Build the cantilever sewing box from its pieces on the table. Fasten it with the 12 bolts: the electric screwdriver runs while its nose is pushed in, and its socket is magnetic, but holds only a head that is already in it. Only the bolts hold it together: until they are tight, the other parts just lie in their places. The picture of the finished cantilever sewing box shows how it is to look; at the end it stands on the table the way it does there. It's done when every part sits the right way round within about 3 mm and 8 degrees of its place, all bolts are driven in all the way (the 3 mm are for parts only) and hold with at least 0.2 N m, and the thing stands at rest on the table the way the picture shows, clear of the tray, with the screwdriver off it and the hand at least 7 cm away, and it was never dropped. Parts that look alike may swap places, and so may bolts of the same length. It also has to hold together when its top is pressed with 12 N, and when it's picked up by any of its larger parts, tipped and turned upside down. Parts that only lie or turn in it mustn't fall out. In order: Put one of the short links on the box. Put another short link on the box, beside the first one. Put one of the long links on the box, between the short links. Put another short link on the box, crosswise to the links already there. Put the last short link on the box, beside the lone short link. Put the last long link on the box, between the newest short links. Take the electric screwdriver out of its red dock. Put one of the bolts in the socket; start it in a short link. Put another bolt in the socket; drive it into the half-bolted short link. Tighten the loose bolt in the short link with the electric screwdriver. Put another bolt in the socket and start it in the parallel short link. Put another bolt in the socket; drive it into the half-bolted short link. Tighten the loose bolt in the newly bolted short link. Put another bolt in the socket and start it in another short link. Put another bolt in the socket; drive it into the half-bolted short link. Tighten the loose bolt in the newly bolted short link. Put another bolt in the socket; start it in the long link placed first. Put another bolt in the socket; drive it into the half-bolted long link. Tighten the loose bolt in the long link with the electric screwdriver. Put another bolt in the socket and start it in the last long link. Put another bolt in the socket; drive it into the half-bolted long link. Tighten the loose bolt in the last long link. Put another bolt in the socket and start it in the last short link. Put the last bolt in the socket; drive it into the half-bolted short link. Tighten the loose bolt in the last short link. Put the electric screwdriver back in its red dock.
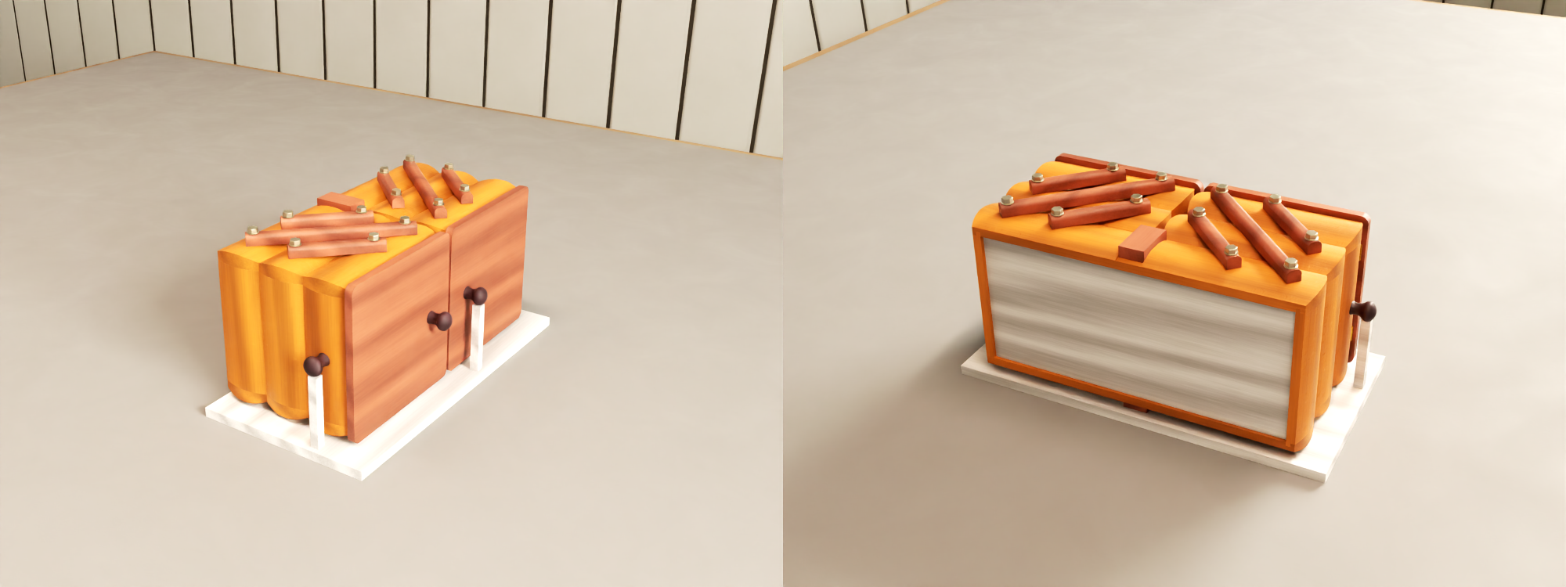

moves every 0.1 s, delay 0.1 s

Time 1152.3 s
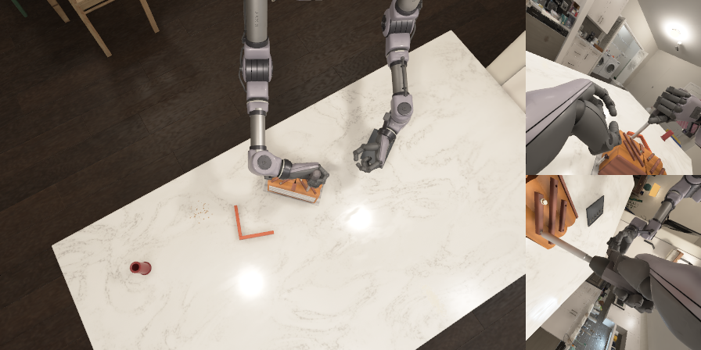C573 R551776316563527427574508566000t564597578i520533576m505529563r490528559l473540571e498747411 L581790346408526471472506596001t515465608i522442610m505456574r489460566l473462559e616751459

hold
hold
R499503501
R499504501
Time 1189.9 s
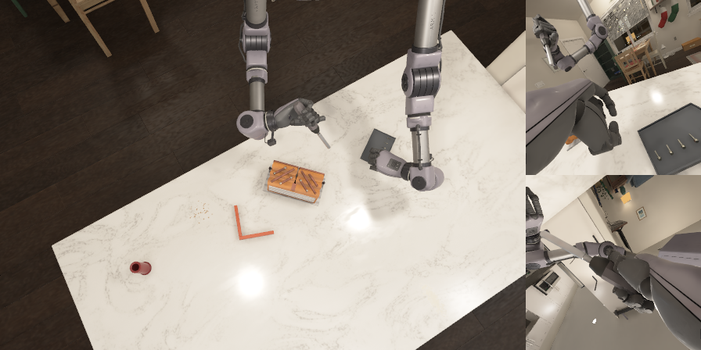C573 R545737358572459444561498579000t564597578i520532576m505529563r490528559l473540571e497753443 L608817360476593528581535454001t515465608i522442610m505456574r489460566l473462559e620734392

R500494505498499497500 L508521508484523492500
L509523507484523491500
R501498500 L509524507485521492500
R500499500500500500500 L506523506488517493500
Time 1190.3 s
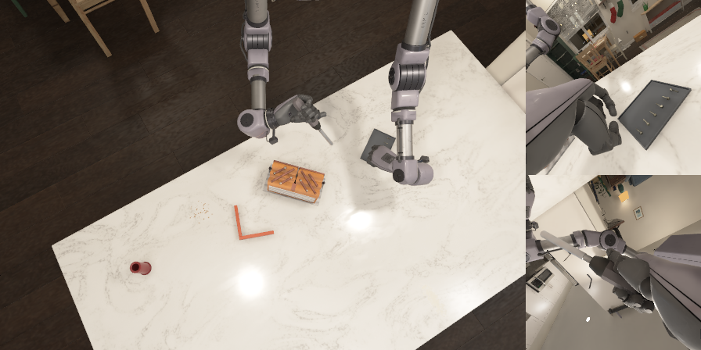C573 R545735360571455446560498580000t564597578i520532576m505529563r490528559l473540571e498753444 L612826362493599511564513424001t515465608i522442610m505456574r489460566l473462559e613741401

L504520504491513495500
L501514501494507497500
L501508500497503498500
hold
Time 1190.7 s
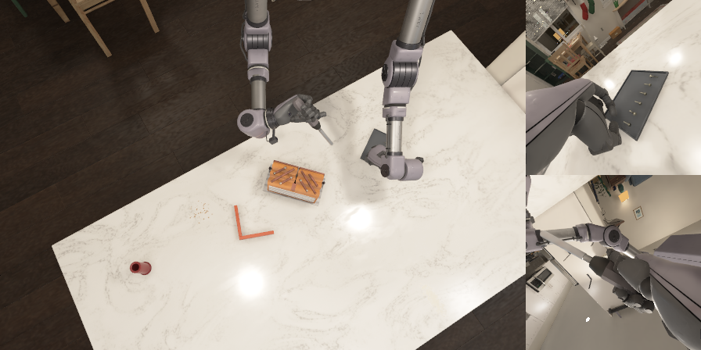C573 R545735360571454446560498580000t564597578i520532576m505529563r490528559l473540571e498753444 L614833363499600500552501414001t515465608i522442610m505456574r489460566l473462559e609743405

L500501500
hold
hold
hold
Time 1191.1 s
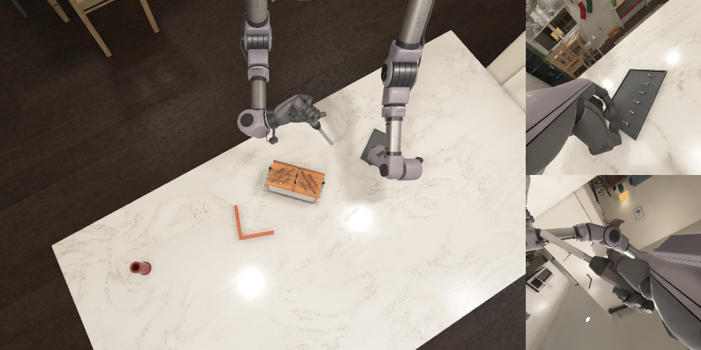C573 R545735360571454446560498580000t564597578i520532576m505529563r490528559l473540571e498753444 L614833363500600500551500414001t515465608i522442610m505456574r489460566l473462559e609743405

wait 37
L502502500
L506507501
L508511501500499500500
L506511501
L502510500
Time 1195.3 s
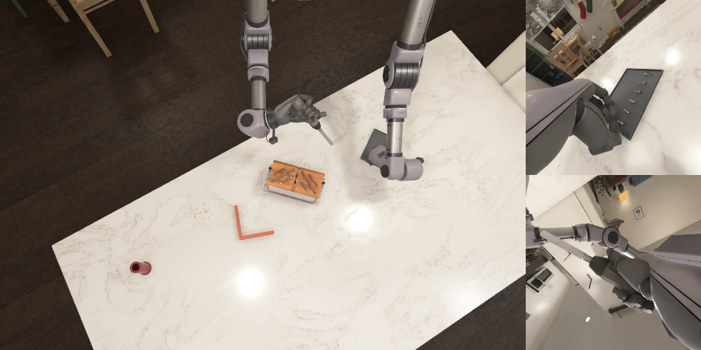C573 R545735360571454446560498580000t564597578i520532576m505529563r490528559l473540571e498753444 L616836364500600500551500414001t515465608i522442610m505456574r489460566l473462559e610742403

L500507499
L500504500
L501502502
L500503504
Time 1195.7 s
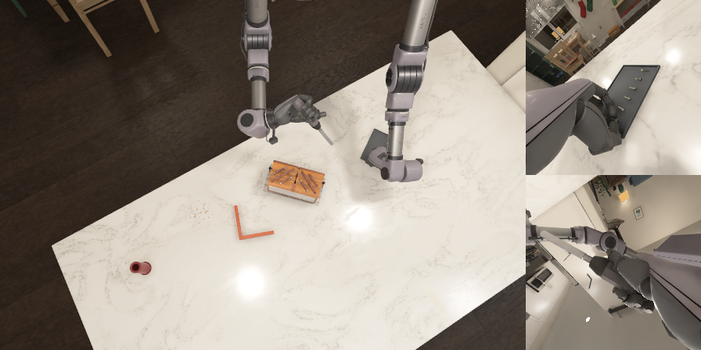C573 R545735360571454446560498580000t564597578i520532576m505529563r490528559l473540571e498753444 L617839364500600500552500414001t515465608i522442610m505456574r489460566l473462559e611740399

L500503505
L500502504
L500501505
L500501505i500499500
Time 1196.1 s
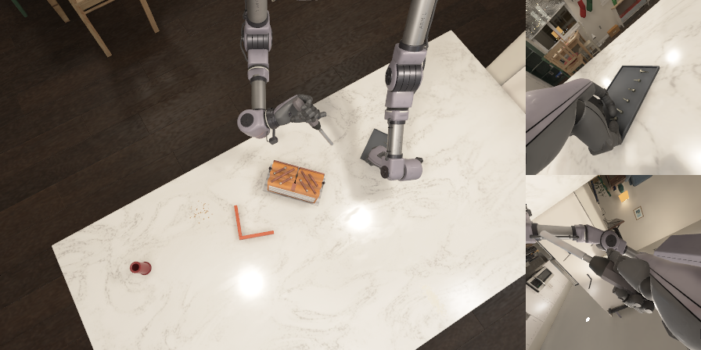C573 R545735360571454446560498580000t564597578i520532576m505529563r490528559l473540571e498753444 L617840365500600500552500414001t515465608i522443609m505456574r489460566l473462559e611741401

hold
hold
Li500499501
hold
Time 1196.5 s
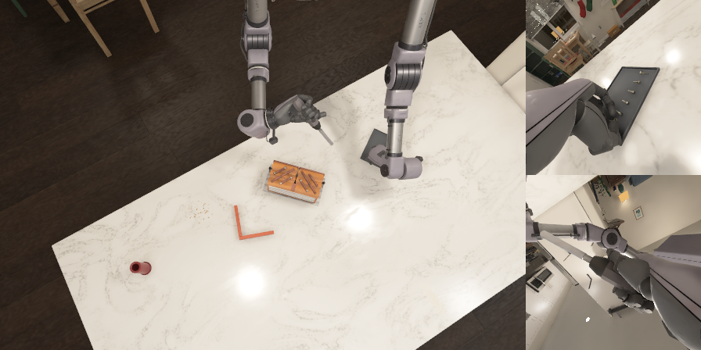C573 R545735360571454446560498580000t564597578i520532576m505529563r490528559l473540571e498753444 L617840366500600500552500415001t515465608i522442609m505456574r489460566l473462559e611742402

hold
hold
hold
Lt500501501
hold
hold
hold
Li500498501
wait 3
Lt500501502
hold
hold
L500501501i500499501
hold
Li500500501
Lt500502501
hold
hold
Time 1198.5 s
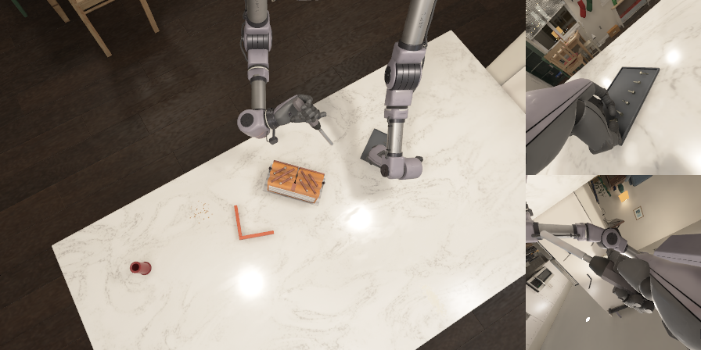C573 R545735360571454446560498580000t564597578i520532576m505529563r490528559l473540571e498753444 L617840366500600500552500415001t515465609i522442610m505456574r489460566l473462559e611742402

Lt500502501
L499501500
L498501500
L498503499
L498504499t500501501i500501500
Lt499500500i500501500
Lt500497499i500504499m500500499r500500499l500500499
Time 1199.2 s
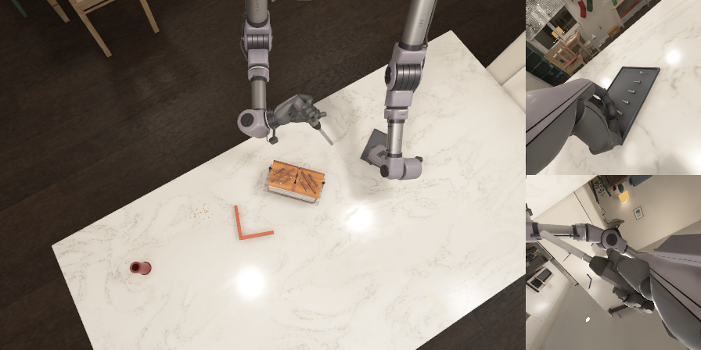C573 R545735360571454446560498580000t564597578i520532576m505529563r490528559l473540571e498753444 L617840366500600500552500415001t516465608i522442609m505456574r489460566l473462559e610741401

Lt500494498i500506497m500500497r500500497l500500497
L499503500t500493497i499507497
Lt500494498m500500497r500500497
Li499504498m500500497r500500497l500500498
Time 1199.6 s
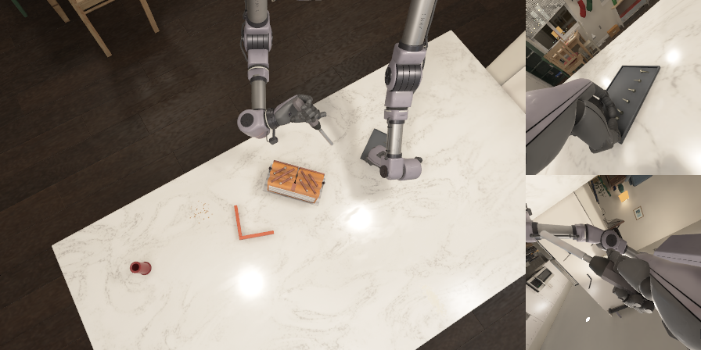C573 R545735360571454446560498580000t564597578i520532576m505529563r490528559l473540571e498753444 L617840366500600500552500415000t516461606i521447607m505456572r489460564l473462557e610741400

L499502502i500504499m500500497l500500498
Lt500500501i500501500m500500497r500500497l500500498
Lm500500497r500499498l500499498
hold
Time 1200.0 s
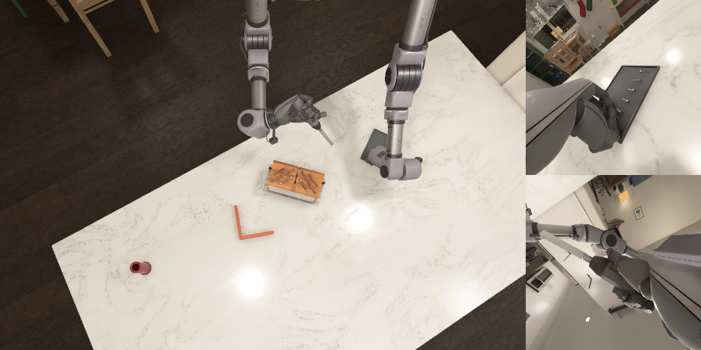C573 R545735360571454446560498580000t564597578i520532576m505529563r490528559l473540571e498753444 L617840366500600500552500415000t516460606i521448607m505456568r489460561l473462555e610741401

Lm500499500r500499500l500499500
Lm500500501r500500501
hold
hold
hold
Lt501500501
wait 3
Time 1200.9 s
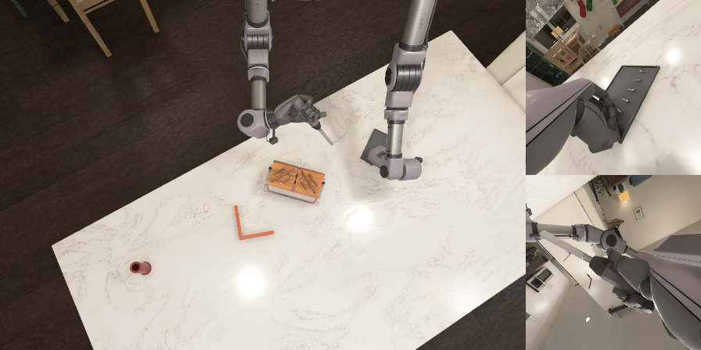C573 R545735360571454446560498580000t564597578i520532576m505529563r490528559l473540571e498753444 L617840366500600500552500414000t516460606i521448607m505456568r488459560l473461554e610741401

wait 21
L499501501
L499499501
L500496500t502499500i500502499
L501491500t501498500
L500484498502497501500i500503499
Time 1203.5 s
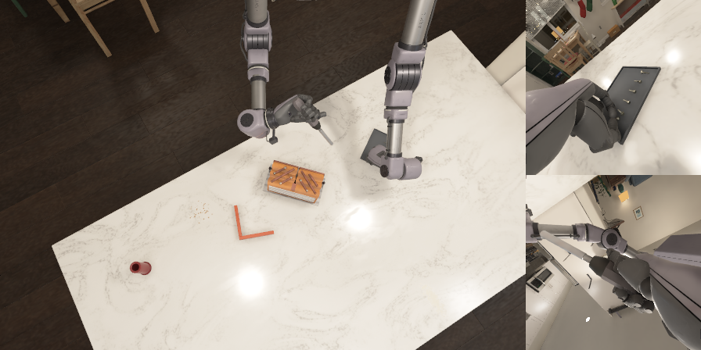C573 R545735360571454446560498580000t564597578i520532576m505529563r490528559l473540571e498753444 L617839366500600500552500414000t517460607i521448608m505456568r488459560l473461554e610742403

L497479497505494501500t500497499
L492475494508488502500t501496499i500505498m500500499r500499499l500500499
L488472491512483503500i500505497m500500498r500499498
L485472490515479504500t501497499i500504497
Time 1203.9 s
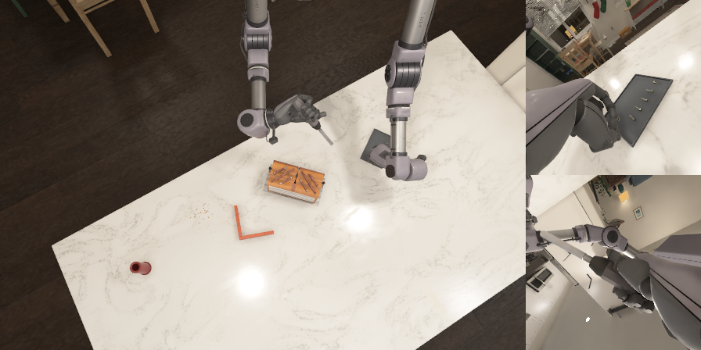C573 R545735361571454446560498580000t564597578i520532576m505529563r490528559l473540571e498753444 L613829364496599510564510424000t516460607i521448609m505456567r488458559l473461553e612742403

L483473489517477504500i500503498m500499500
L482477491517476504500m500500501r500501501l500500501
L481479491517475505500m500500502
L482481491517475505500
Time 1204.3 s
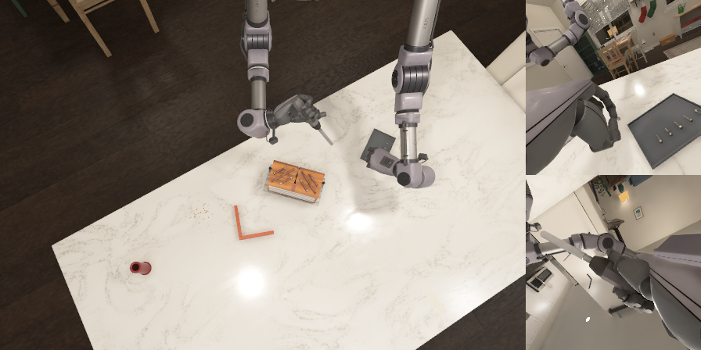C573 R545735360571454446560498580000t564597578i520532576m505529563r490528559l473540571e498753444 L606819361486595528582527450000t516460607i521448609m505456567r488459559l473461554e615739398

L484482490517475505500r500500501
L484484489517475505500
L484484490518474505500
L484485491517474505500
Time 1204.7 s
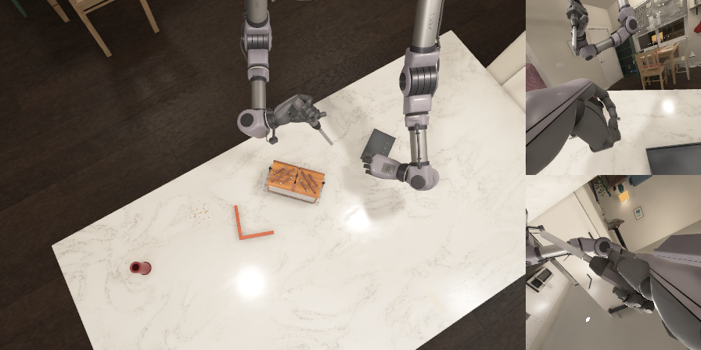C573 R545735360571454446560498580000t564597578i520532576m505529563r490528559l473540571e498753444 L597810357465583544591541495000t516460607i521448609m505456568r488459560l473461554e620736394

L484486493517475505500
L483487494517475505500t500498500
L482487493517474505500
L482488493517474505500
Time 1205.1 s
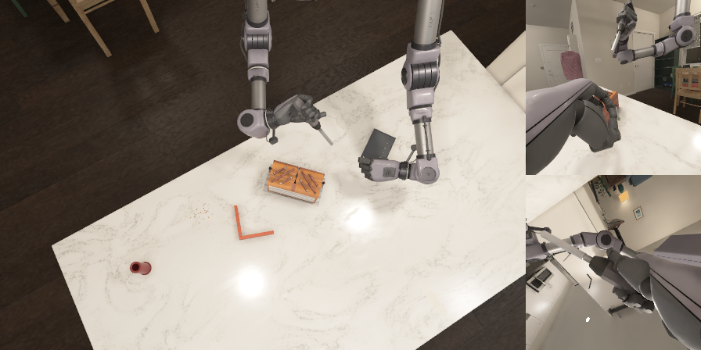C573 R545735360571454446560498580000t564597578i520532576m505529563r490528559l473540571e498753444 L590804354447571547584543532000t516460608i521448609m505456568r488459560l473461554e623740402

L482489493517474505500i500504497
L482489493517474505500
L482489494517474505500
L482490494517475504500
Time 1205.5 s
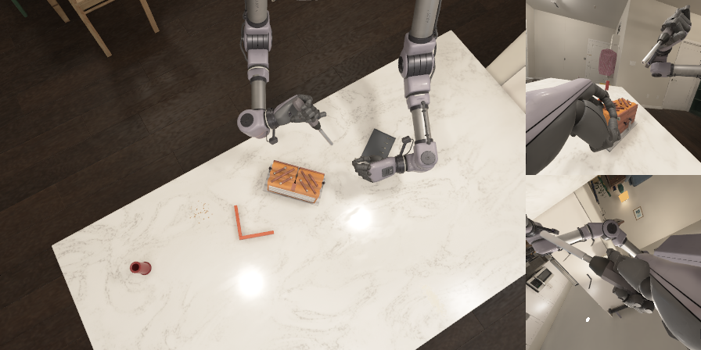C573 R545735360571454446560498580000t564597578i520532576m505529563r490528559l473540571e498753444 L582799351427556539564535569000t516460608i521448609m505456568r488459560l473461554e625747417

L481490493517474504500
L480492493516474505500
L481495494516475505500
L482497495516476504500
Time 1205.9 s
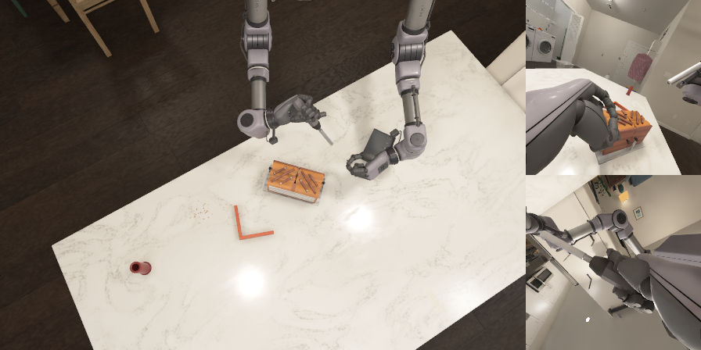C573 R545735360571454446560498580000t564597578i520532576m505529563r490528559l473540571e498753444 L573794347411542521529515595000t516460608i521448609m505456568r488459560l473461554e619752436

L484498496514479503500
L489499497510484503500
L494500497506490502500
L498500498
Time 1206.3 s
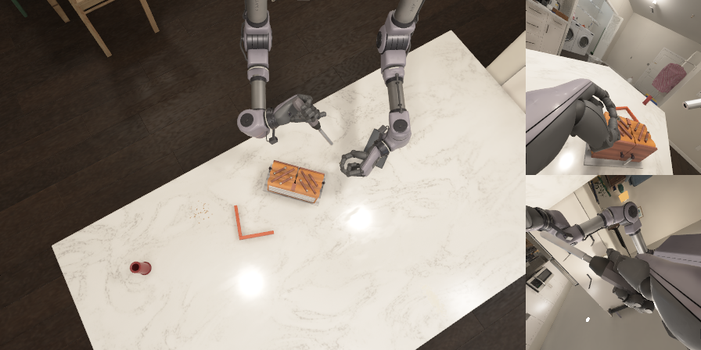C573 R545735361571454446560498580000t564597578i520532576m505529563r490528559l473540571e498753444 L568793345407536506506500600000t516460608i521448609m505456568r488459560l473461554e610753444

L499500499501498500500
hold
hold
hold
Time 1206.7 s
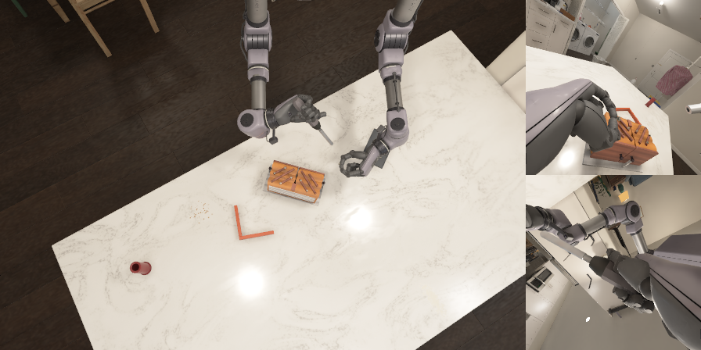C573 R545735360571454446560498580000t564597578i520532576m505529563r490528559l473540571e498753444 L568793345407536504504499600000t516460608i521448609m505456568r488459560l473461554e610753445

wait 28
R501500500 L500500500499500500500
R502501499500501501500 L500499501498498501500
R505503498500501502500 L500499502497496502500
R508507497500501503500 L500499503496492504500
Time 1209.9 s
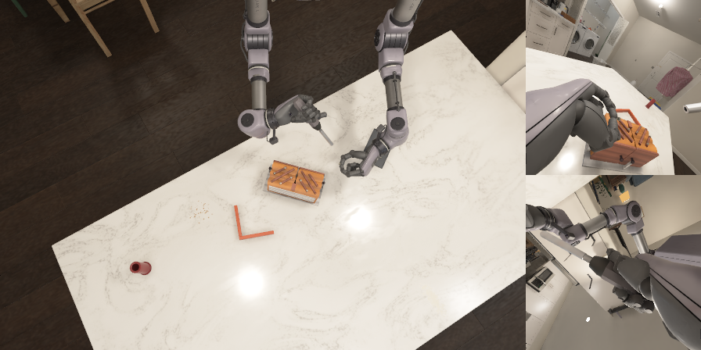C573 R546735360571455446560499580000t564597578i520532576m505529563r490528559l473540571e498753444 L568793345406535501502501600000t516460608i521448609m505456568r488459560l473461554e610753446

R510510496500502504500 L500498502494489505500
R513512496499503505500 L499499502492486506500
R515513496499503505500 L498499503490484507500
R515512496500503506500 L498499503490484508500
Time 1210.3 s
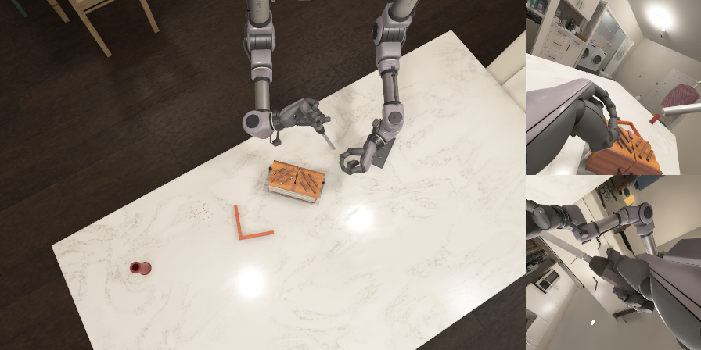C573 R551740358571458444563504577000t564597578i520532576m505529563r490528559l473540571e502753444 L567792345406526480482512598000t516460608i521448609m505456568r488459560l473461554e608752454

R515512496500503506500 L498499503491485508500
R515513495499503506500 L498499502491486507500
R514513494499503506500 L499500502493488506500
R512511494500503505500 L500499501495492504500
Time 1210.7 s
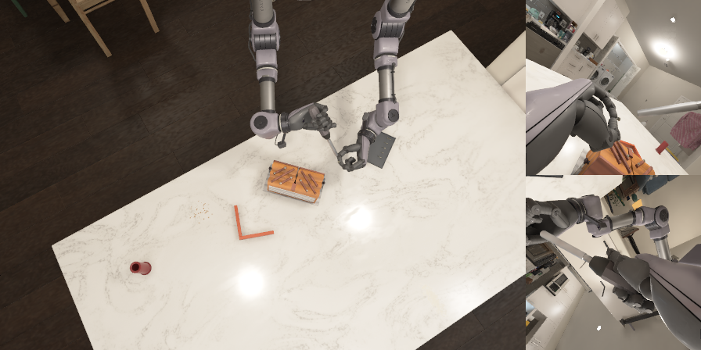C573 R557746357572463441566509575000t564597578i520532576m505529563r490528559l473540571e504753444 L567791345409514460463520591000t516460608i521448609m505456568r488459560l473461554e608752457

R510509496500502504500 L500499500497495503500
R508507498500501503500 L500499500
R505504498500501503500
R502501499
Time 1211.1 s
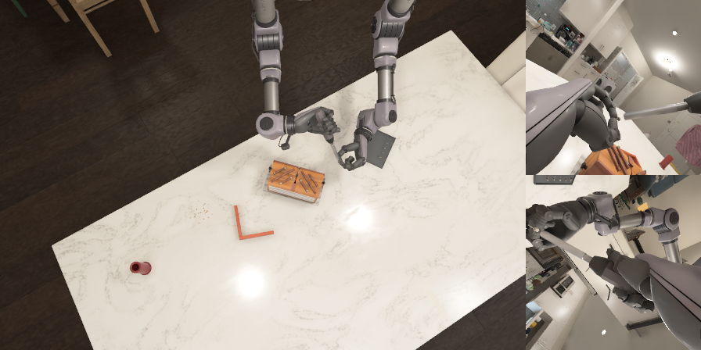C573 R561750355572466440567513573000t564597578i520532576m505529563r490528559l473540571e507752444 L567791345412510454457521588000t516460608i521448609m505456568r488459560l473461554e608752457

hold
hold
hold
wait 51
L500499500499500500500
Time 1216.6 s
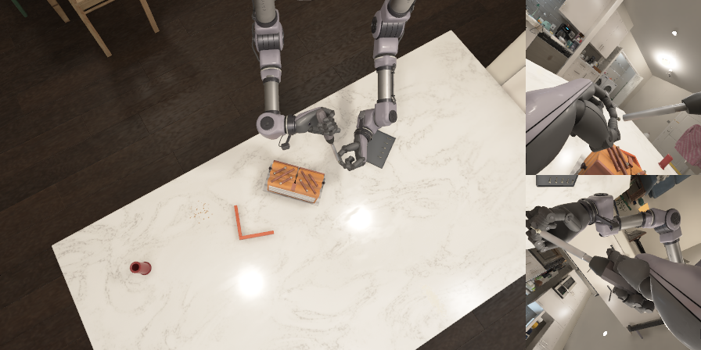C573 R561750355572467439567513573000t564597578i520532576m505529563r490528559l473540571e507752444 L567790345412510454457521588000t516460608i521448609m505456568r488459560l473461554e608752457

L500498500498501501500
L499498500497501502500
L499499500496501503500
L498499501497501503500
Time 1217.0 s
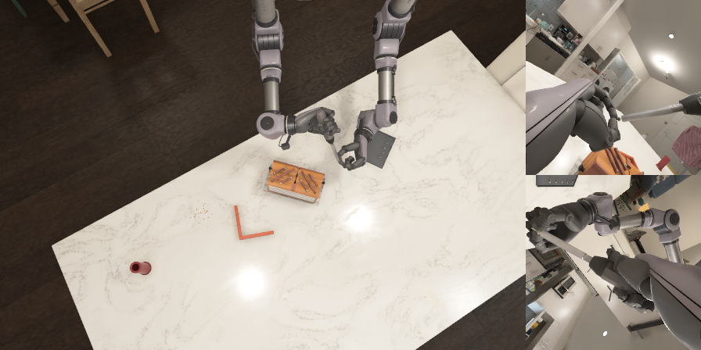C573 R561750355572467439567513573000t564597578i520532576m505529563r490528559l473540571e507752444 L567790345411507455457523587000t516460608i521448609m505456568r488459560l473461554e608752456

hold
hold
L500499500
L499499500
L499499501499498501500
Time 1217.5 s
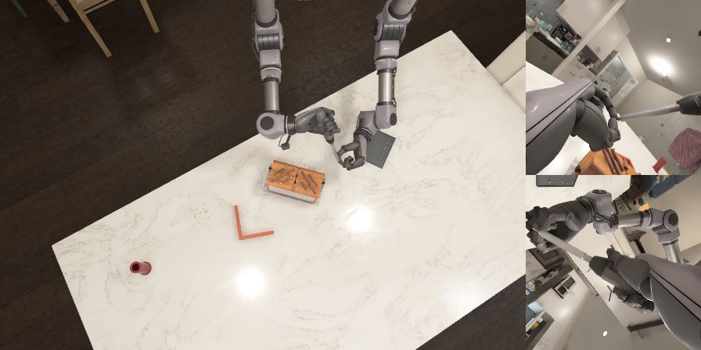C573 R561750355572467439567513573000t564597578i520532576m505529563r490528559l473540571e507752444 L566789346411504455457524587000t516460608i521448609m505456568r488459560l473461554e609752455

L499499501
L500499501501502499500
L500499500502504498500
L501498500501502499500
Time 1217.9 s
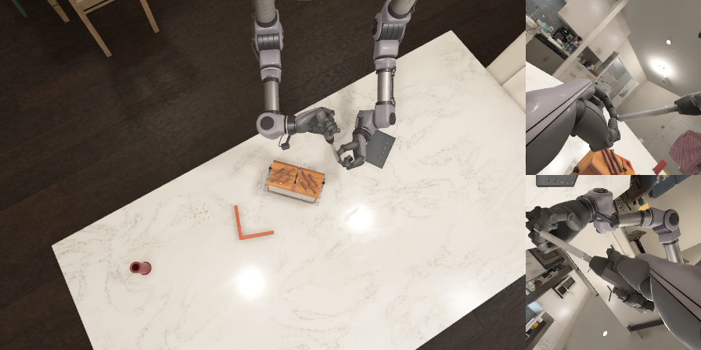C573 R561750355572467439567513573000t564597578i520532576m505529563r490528559l473540571e507752444 L566789346411504455457524587000t516459608i521448609m505456568r488459560l473461554e608752456

L500499500499499501500
L500499500499498501500
hold
hold
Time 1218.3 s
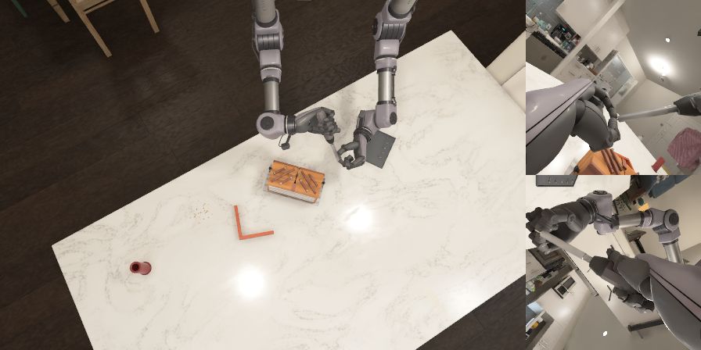C573 R561749355572466439567513573000t564597578i520532576m505529563r490528559l473540571e507752444 L566788346411504455457524587000t516459608i521448609m505456568r488459560l473461554e609752456

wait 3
L500500500
hold
hold
Lm500500499
Lr500500499l500500499
Lm500500498r500499498
L500501500i500503498
L500501499t501499500
L501501499m500500501r500501501
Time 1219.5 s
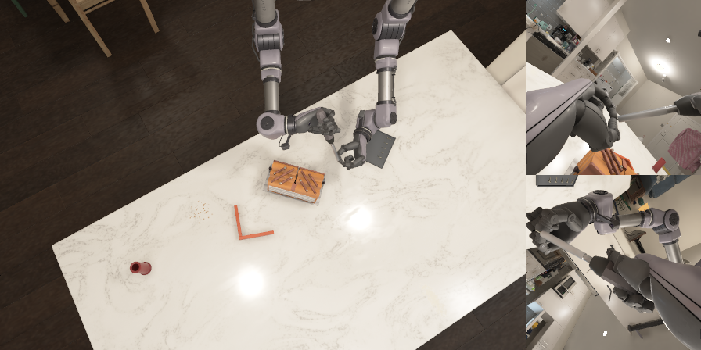C573 R561750355572466439567513573000t564597578i520532576m505529563r490528559l473540571e507752444 L566789346411504455457524587000t516459608i521448609m505456566r488458558l473461553e609752456

L501502499t500499500i500502499l500500501
L502503500m500500502r500501502
L502503500t500499500
L502502499
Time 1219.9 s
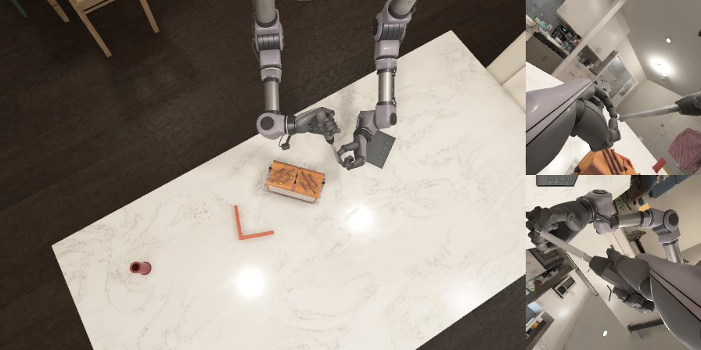C573 R561750355572466439567513573000t564597578i520532576m505529563r490528559l473540571e507752444 L567789346411504455457524587000t516460608i521448609m505456567r488459560l473461554e609752455

L501502498m500500501l500500501
hold
Lr500500501
hold
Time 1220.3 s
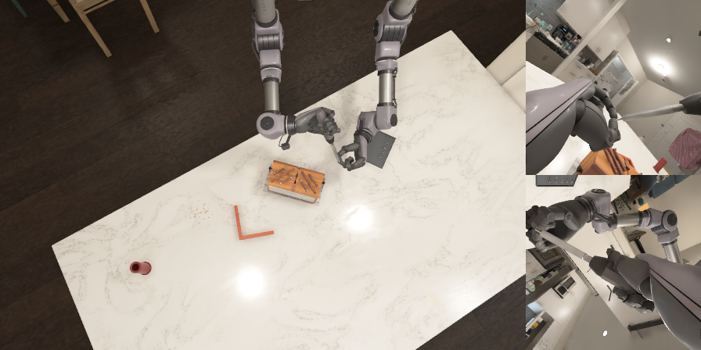C573 R561750355572467439567513573000t564597578i520532576m505529563r490528559l473540571e507752444 L567790345411504455457524587000t516460608i521448609m505456568r488459560l473461555e610752454

hold
Ll500501500
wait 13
Lt500498499
hold
hold
hold
hold
L501501500t500499500i500501500
L502502500t500501500i500499500
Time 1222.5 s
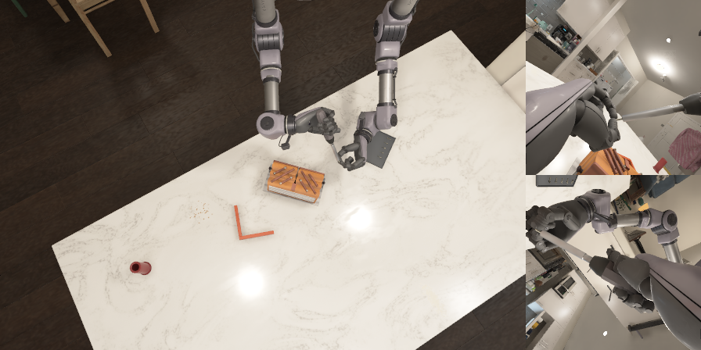C573 R561750355572467439567513573000t564597578i520532576m505529563r490528559l473540571e507752444 L567790345411504455457524587000t515460608i521449609m505456569r489459561l473462555e609752454

L505502501
L508502502t500502500i500498500m500500501
L510502503501502499500t500503500i500496501m500500503r500501502l500500502
L512502502502504498500t500501500i500498501m500500504r500501504l500500503
